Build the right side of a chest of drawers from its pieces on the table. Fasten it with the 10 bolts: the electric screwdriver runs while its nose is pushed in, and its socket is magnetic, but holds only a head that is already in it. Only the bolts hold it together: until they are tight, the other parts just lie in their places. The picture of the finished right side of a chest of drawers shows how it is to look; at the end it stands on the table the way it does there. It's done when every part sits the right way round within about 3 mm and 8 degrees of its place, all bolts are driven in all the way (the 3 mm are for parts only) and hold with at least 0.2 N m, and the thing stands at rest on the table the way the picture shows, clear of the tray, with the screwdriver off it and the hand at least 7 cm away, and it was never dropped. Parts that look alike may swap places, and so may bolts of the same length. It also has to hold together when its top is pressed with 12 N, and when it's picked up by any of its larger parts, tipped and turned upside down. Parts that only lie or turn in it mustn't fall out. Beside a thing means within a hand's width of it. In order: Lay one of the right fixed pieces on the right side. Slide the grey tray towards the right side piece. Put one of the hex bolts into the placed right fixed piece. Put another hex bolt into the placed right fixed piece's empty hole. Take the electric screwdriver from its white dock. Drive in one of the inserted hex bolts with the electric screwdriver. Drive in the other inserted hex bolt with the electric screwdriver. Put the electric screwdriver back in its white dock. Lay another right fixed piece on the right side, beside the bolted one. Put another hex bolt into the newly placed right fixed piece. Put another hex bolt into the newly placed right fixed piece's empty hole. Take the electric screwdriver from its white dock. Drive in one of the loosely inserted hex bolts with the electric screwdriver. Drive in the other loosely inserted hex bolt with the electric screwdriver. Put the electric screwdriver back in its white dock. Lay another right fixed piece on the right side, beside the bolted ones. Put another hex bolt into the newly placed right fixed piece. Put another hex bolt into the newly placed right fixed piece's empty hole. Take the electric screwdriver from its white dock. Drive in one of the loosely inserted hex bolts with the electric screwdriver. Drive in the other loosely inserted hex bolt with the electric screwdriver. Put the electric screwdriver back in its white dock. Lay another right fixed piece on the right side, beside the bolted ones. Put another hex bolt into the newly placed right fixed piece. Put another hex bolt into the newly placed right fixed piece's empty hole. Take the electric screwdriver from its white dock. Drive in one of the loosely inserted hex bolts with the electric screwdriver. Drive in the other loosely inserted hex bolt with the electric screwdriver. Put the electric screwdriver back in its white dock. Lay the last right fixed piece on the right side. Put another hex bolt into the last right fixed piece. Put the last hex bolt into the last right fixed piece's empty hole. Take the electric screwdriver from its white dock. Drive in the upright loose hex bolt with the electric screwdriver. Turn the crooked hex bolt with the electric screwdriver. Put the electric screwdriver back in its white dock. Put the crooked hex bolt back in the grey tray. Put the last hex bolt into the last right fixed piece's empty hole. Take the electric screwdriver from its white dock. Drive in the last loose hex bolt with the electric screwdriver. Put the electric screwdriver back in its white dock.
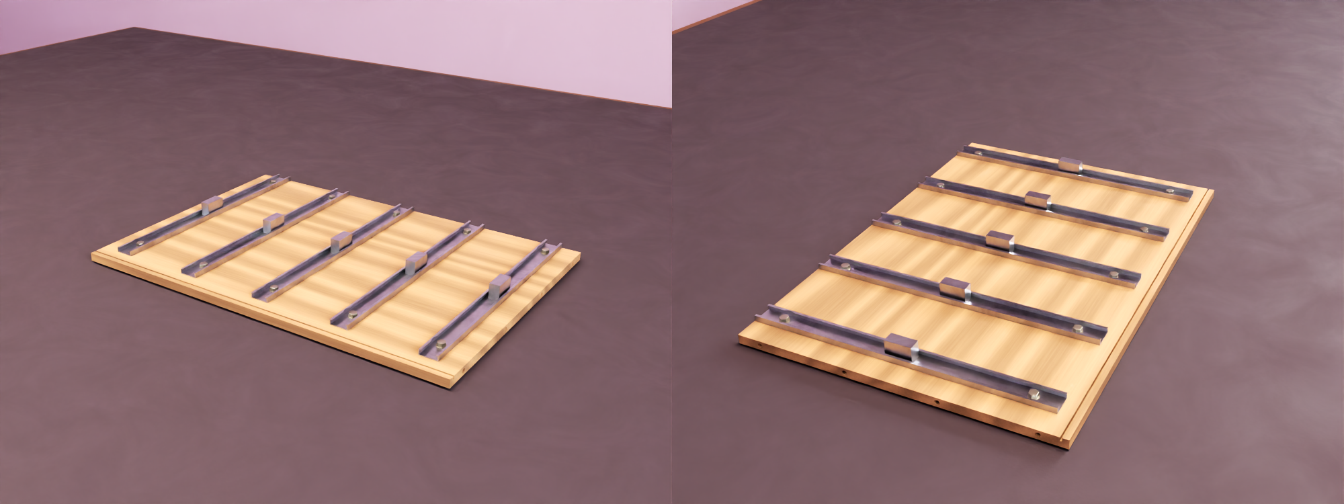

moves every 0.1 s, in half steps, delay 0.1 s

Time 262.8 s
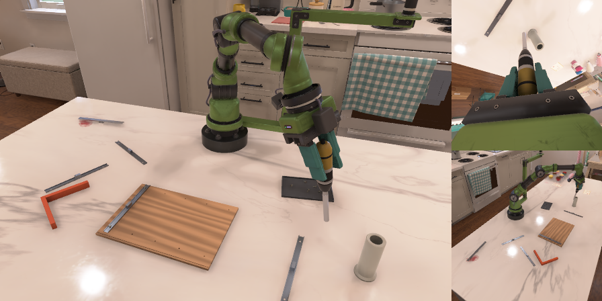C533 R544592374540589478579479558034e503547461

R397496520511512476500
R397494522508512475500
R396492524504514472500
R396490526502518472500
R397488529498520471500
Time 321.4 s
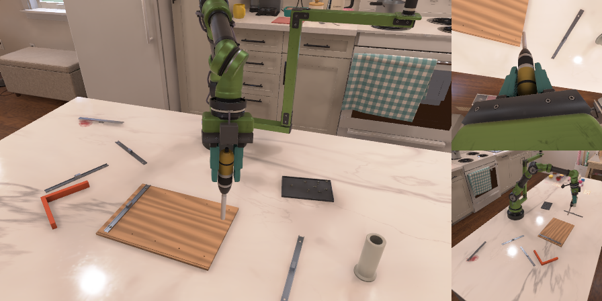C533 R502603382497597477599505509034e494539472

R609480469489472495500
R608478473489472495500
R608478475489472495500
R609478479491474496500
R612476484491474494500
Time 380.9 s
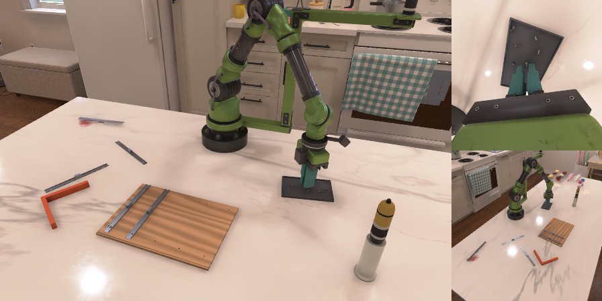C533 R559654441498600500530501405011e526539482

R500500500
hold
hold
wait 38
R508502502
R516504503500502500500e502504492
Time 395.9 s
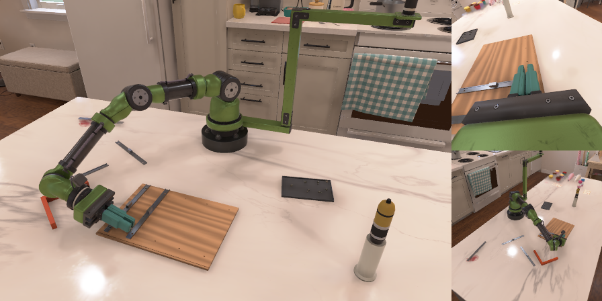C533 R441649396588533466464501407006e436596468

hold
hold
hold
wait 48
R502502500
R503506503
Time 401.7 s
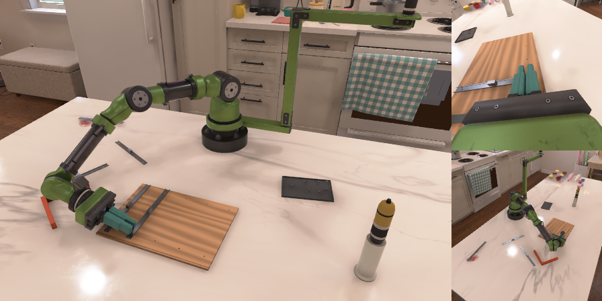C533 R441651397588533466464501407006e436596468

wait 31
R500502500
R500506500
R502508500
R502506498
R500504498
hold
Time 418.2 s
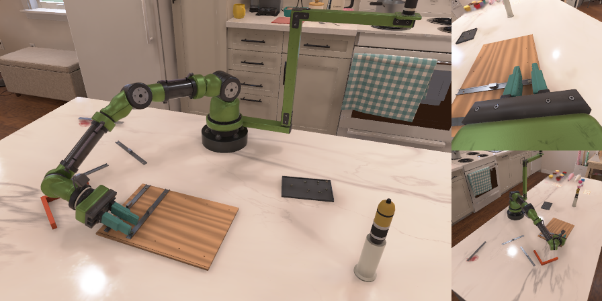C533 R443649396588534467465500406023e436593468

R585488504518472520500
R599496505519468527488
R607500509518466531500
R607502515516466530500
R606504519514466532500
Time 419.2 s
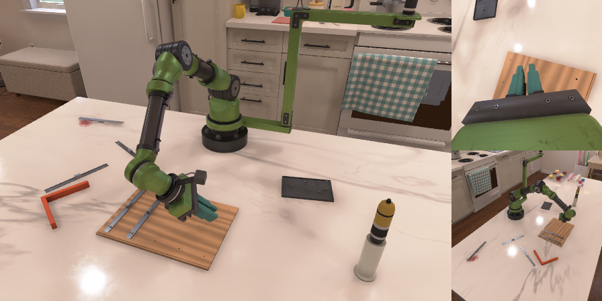C533 R494647405560577524514519403011e470561456

R593502533491468531500
R591502534487468530500
R590504538485468530500
R591504543482468527500
R592504547478466524500
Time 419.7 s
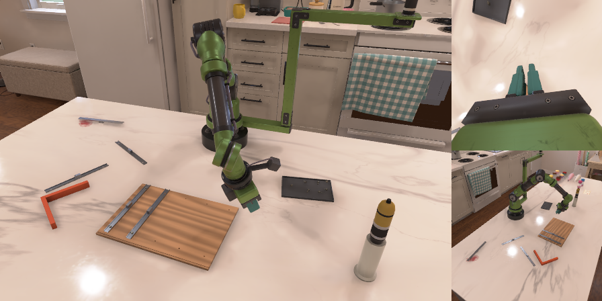C533 R519648414526592529538518409011e492550459

R594504547477466520500
R592502549476464517500
R590500548474464515500
R587500550473464510500
R578502548476468505500
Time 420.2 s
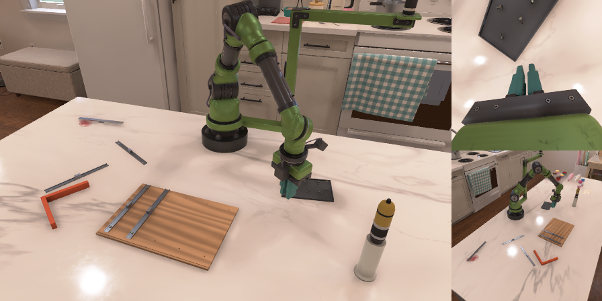C533 R544649427501599512563509423011e511542469

R557510539481474502500
R537516529487482501500
R517516514
R505512505
R502504500500500500500
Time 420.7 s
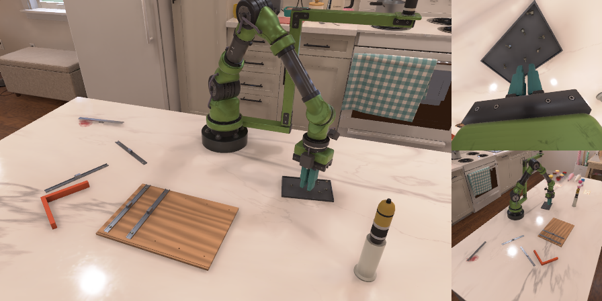C533 R558652436496600496578500437011e519540475

R500500500
hold
hold
hold
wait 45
R505504507
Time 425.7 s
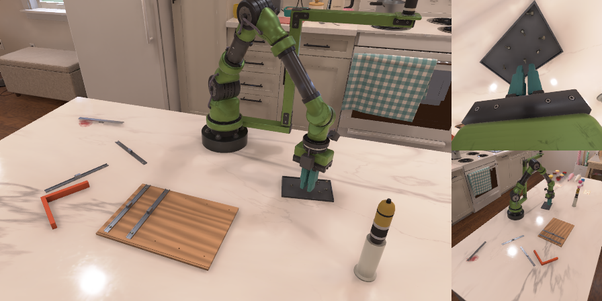C533 R558653436496600496578500437011e519540475

R509506514
R515512524
R521516527
R516518520
R508518510
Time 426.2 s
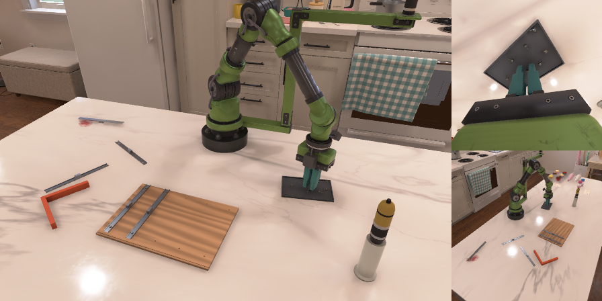C533 R562655441496600496578500437011e522541476

R503514503
hold
R500502500
hold
hold
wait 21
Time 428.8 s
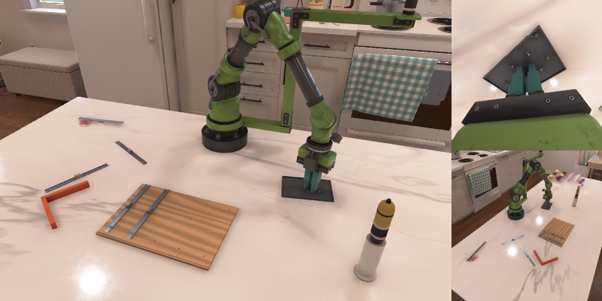C533 R562658442497600496578500437011e523542475

hold
hold
hold
hold
hold
hold
hold
R500500498
hold
R500500500
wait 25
R500500500500500498489
hold
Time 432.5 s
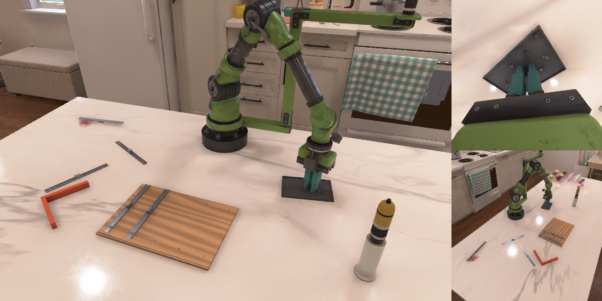C533 R562658441497600496578500437011e523542475

hold
hold
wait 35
R500498500
R500494500
R496488499500498502500
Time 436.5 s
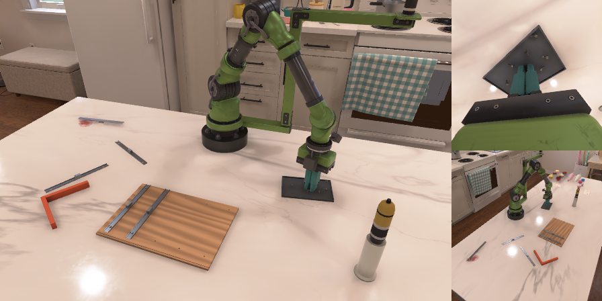C533 R562658441497600496578500437006e523542475

R480478496501490506500
R462468487505480513500
R434470475509466523500
R409476468514454532500
R391484466519446535500
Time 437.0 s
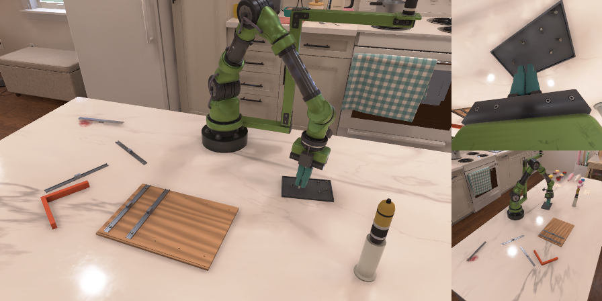C533 R551651438485599499588513454006e519540476

R382490468525444536500
R379492473529444535500
R378494477533446534500
R379494484540450533500
R380494488544452532500e484518470
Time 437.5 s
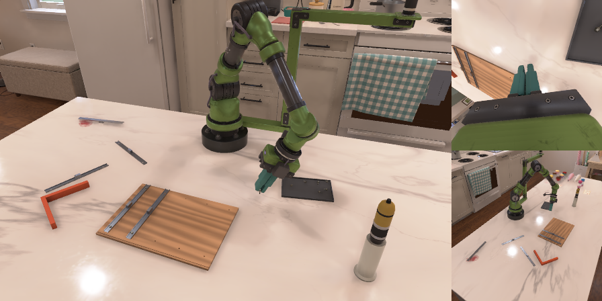C533 R523648431457590507590543503006e515542471

R380494494547454529500
R380494498551456528500
R379496502556460527500
R379500508558464523500
R382500515561468522500
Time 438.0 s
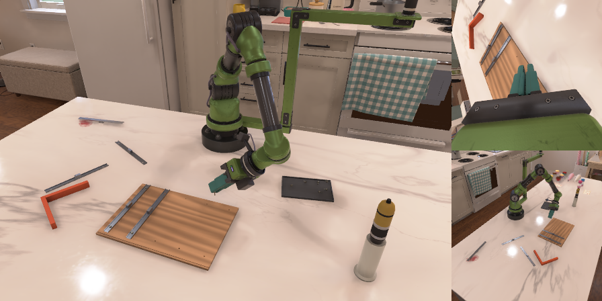C533 R487647429428566522562547563006e511547463

R385496522563470520500
R390496525564476516500
R400498525561480513500
R426506519547486510500
R456514515529492506500
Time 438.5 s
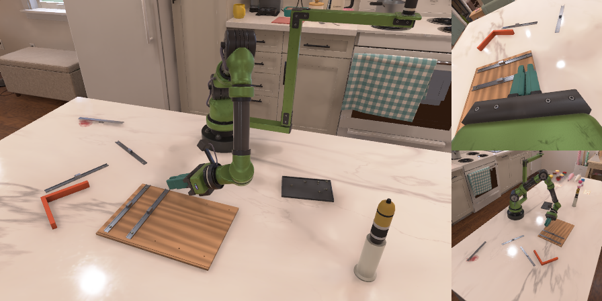C533 R457646435413537533539509592006e508555454

R480516508514496503500
R495512503
R500508500
hold
hold
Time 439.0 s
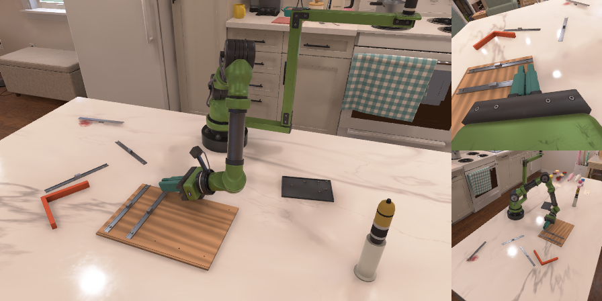C533 R453649437412532534536501593006e508560450

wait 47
R500504500502500500500
R500506500
R500508500
R502508500
hold
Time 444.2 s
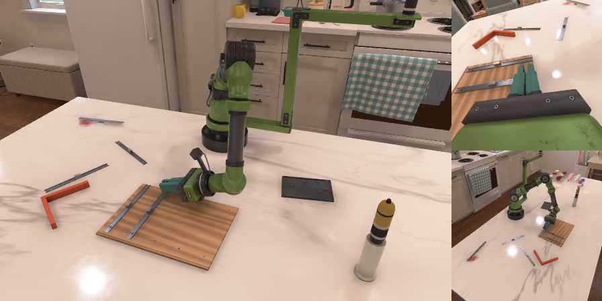C533 R453650437412532534536500593006e508561450

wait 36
R498500500
hold
hold
hold
hold
hold
hold
hold
hold
hold
hold
hold
hold
hold
hold
hold
hold
hold
hold
hold
hold
hold
hold
hold
hold
hold
hold
hold
hold
hold
hold
hold
hold
hold
hold
R500502500
R500506502
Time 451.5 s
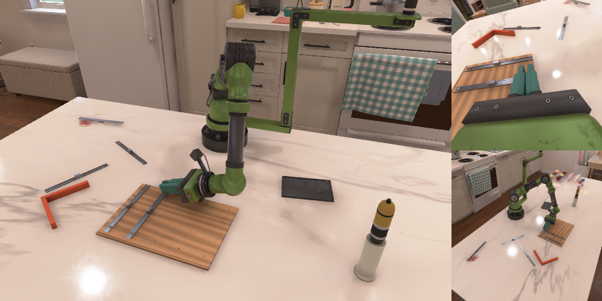C533 R453651437412532534536500593006e508562449

R500508502
R500506500
R500504498
R500504500
hold
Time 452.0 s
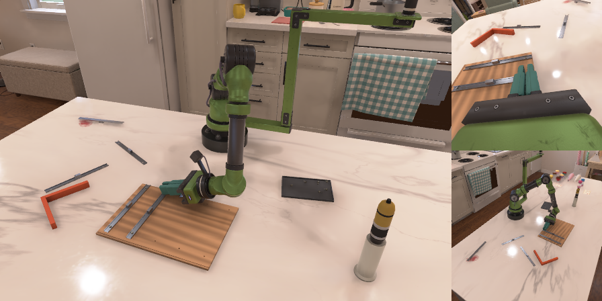C533 R453652437412532534536500593006e508563449

hold
R500504500
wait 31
R500502500
hold
hold
R500502498
hold
hold
R500500500
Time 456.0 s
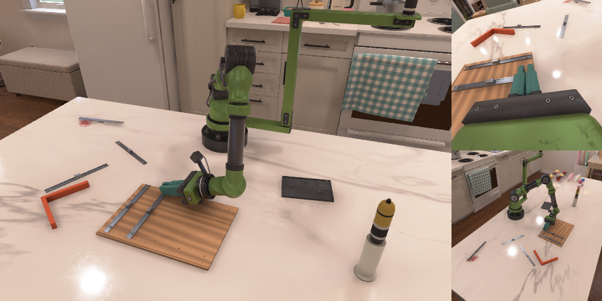C533 R453653437412532534536500593006e508563448

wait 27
R500500500500500500514
R500500500500500500504
hold
R500498500
R500494500
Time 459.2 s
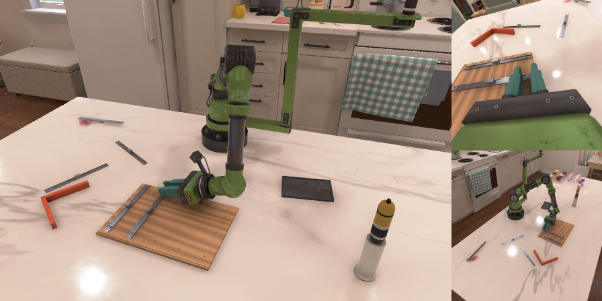C533 R453653437412532534536500593015e508563448

R500492500
R500490500500498500513
R500488500
R500488502
R500492502
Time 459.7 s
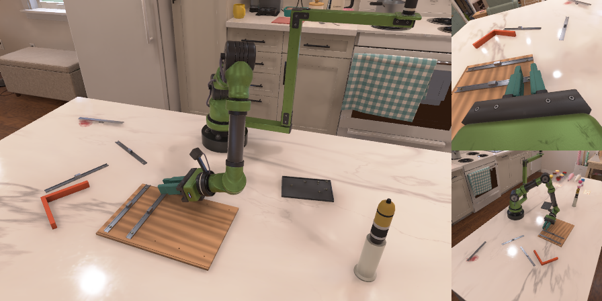C533 R453650437411532534535500593023e508561450

hold
hold
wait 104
R503496497
R506492493498502498529
R517484479491502494500
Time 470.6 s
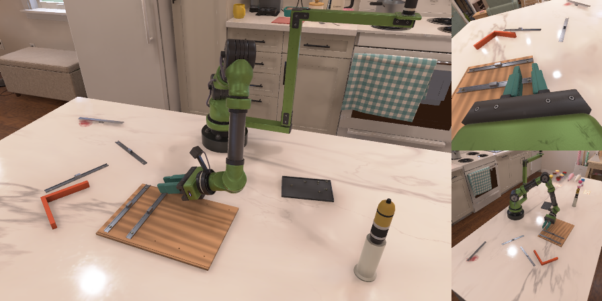C533 R454649436412532534536500593023e508560450

R533472462482502488500
R551464444473502482500
R561462427468504477500
R570464423467504472500
R574464424469504473500
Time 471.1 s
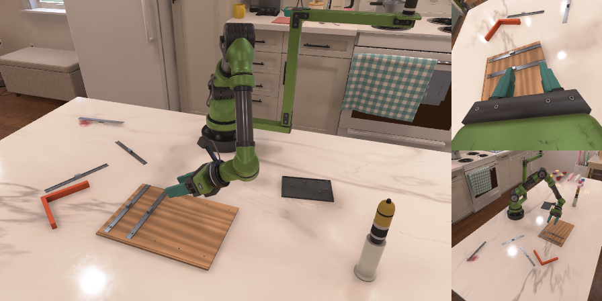C533 R466641422419553527539514591052e508552457

R578464427469504473500
R581462430470504471500e490482518
R586462433470504469500
R592462434470504469500
R596466437472502469500
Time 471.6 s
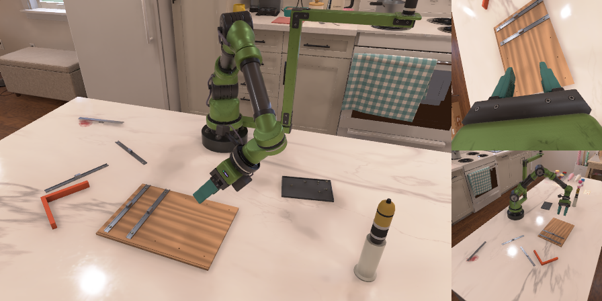C533 R488630403438578511549527583052e506547462

R595466439474502470500
R595466439474502468500
R595464441474502468500
R598466446475502466500
R601466449477502466500
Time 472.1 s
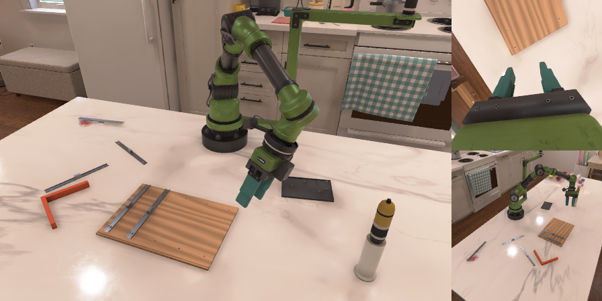C533 R514621387464593491559531574052e508547462

R601464452479502465500
R600460454479502465500
R602458457479502465500
R605456462481502465500
R603452467481500465500
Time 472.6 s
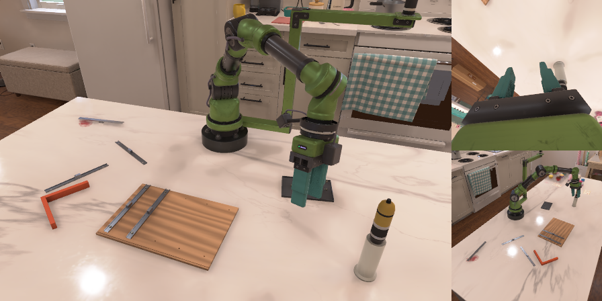C533 R542610375495596473570523568052e511549460

R603448471483500467500
R602456473483500467500
R604468476485500466500
R592484481488500469500
R575498486489500475500
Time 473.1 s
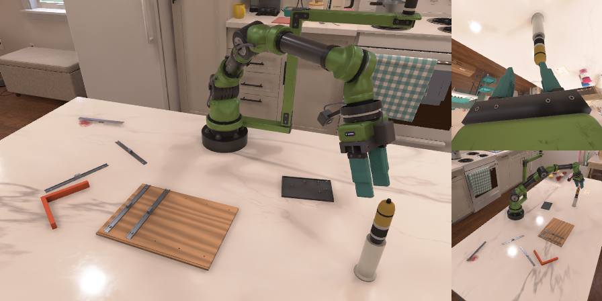C533 R570598368523588459576510565052e516553458

R547508492493500484500
R519510496
R504508499498498498500
hold
hold
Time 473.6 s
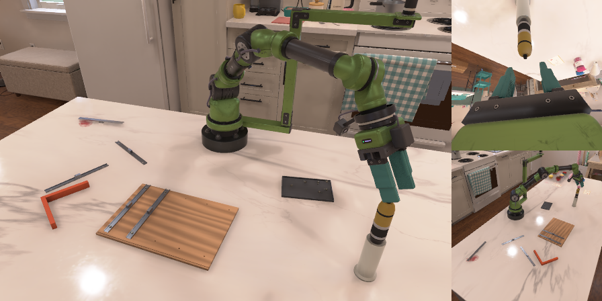C533 R579600366532584456576505565052e518555457

hold
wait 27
R500506500502500500500
R500520502506500501500
R500538502511500506500
R499560504516500510500
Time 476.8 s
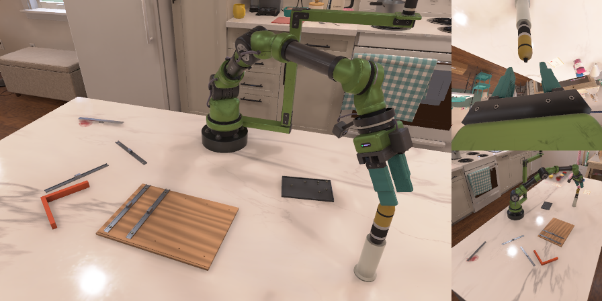C533 R578603366531585458576504565052e518556456

R499576504520500511500
R500582502522500511500
R500570502518500510500
R500544502511500506500
R500520500
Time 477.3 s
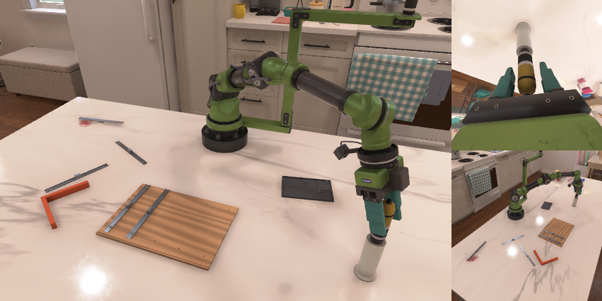C533 R578621367523594473576500565052e524570449

hold
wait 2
R498500500500500500460
R500500500500500500460
R500498500500500500460
hold
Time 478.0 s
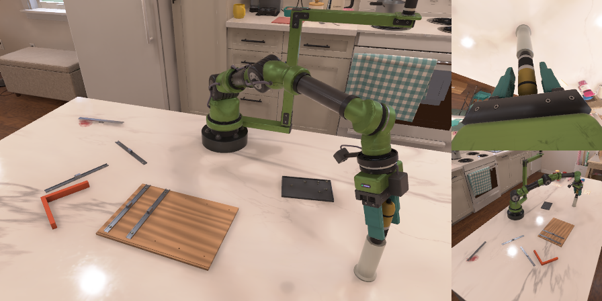C533 R578623367522594474576500565051e525571448

R500500500500500500460
R500500500500500500490
R500500500500500500490
R500500500500500500490
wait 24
R500496500
R500490500
R500468500
R500444502498500500500
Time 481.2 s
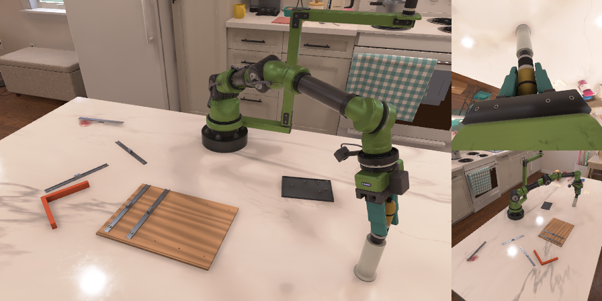C533 R578621367522594474576500565035e525571448

R498418508493500496500
R495402515489500494500
R484402517490500492500
R470414514493500492500
R444440514504500491500
